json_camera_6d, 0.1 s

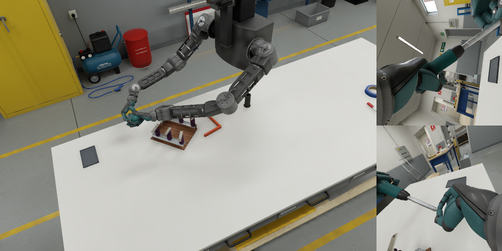R -344 -24 1761, 47 87 -17, -87 42 -24, 0, tips 18 39 106, 20 51 108, 7 44 67, -10 41 59. L -330 14 1572, -62 77 -15, 76 64 13, 0, tips 36 -63 103, 20 -36 69, 6 -35 69, -9 -33 62. Base. Camera 1340, -8 -69 -71
{"right": {"position": [-0.344, -0.024, 1.761], "rotation": [0.135, -0.258, -0.957, -0.875, 0.422, -0.238], "gripper": 0.000, "thumb": [0.018, 0.039, 0.106], "index": [0.020, 0.051, 0.108], "middle": [0.007, 0.044, 0.067], "ring": [-0.010, 0.041, 0.059]}, "left": {"position": [-0.330, 0.014, 1.572], "rotation": [-0.198, 0.034, 0.980, 0.758, 0.639, 0.131], "gripper": 0.000, "thumb": [0.036, -0.063, 0.103], "index": [0.020, -0.036, 0.069], "middle": [0.006, -0.035, 0.069], "ring": [-0.009, -0.033, 0.062]}, "base": [0.000, 0.000, 0.000]}

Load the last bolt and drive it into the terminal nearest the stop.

{"right": {"position": [-0.344, -0.024, 1.760], "rotation": [0.136, -0.258, -0.957, -0.875, 0.422, -0.238], "gripper": 0.000, "thumb": [0.018, 0.042, 0.104], "index": [0.020, 0.048, 0.106], "middle": [0.007, 0.044, 0.067], "ring": [-0.010, 0.041, 0.060]}, "left": {"position": [-0.330, 0.013, 1.572], "rotation": [-0.201, 0.033, 0.979, 0.760, 0.636, 0.135], "gripper": 0.000, "thumb": [0.035, -0.065, 0.102], "index": [0.020, -0.044, 0.056], "middle": [0.005, -0.047, 0.060], "ring": [-0.010, -0.042, 0.053]}, "base": [0.000, 0.000, 0.000]}
